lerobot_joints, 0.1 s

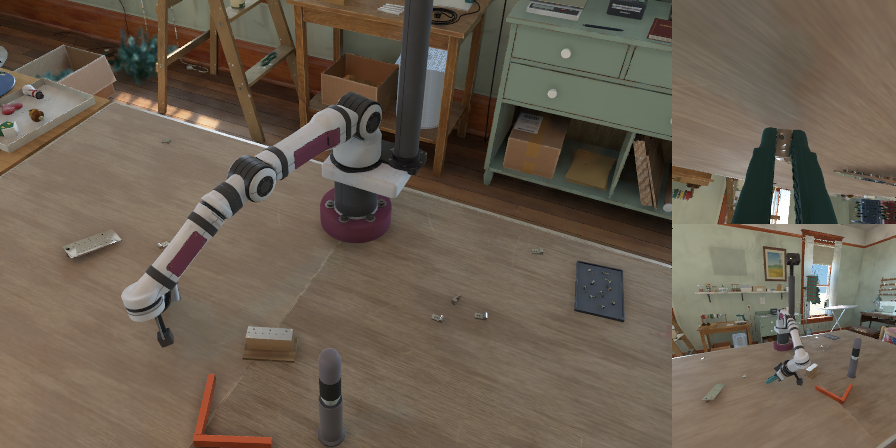R joints 14 82 36 -73 116 93, 405 -243 788, -58 -44 -69, 64 -77 -5, 12. Camera 989 458 1718, -66 -34 -67, -45 89 -1
{"j1.pos": 14.0, "j2.pos": 82.5, "j3.pos": 35.5, "j4.pos": -73.3, "j5.pos": 116.2, "j6.pos": 93.4, "grip.pos": 15}

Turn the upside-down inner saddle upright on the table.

{"j1.pos": 13.0, "j2.pos": 84.6, "j3.pos": 34.8, "j4.pos": -76.3, "j5.pos": 116.0, "j6.pos": 97.0, "grip.pos": 12}
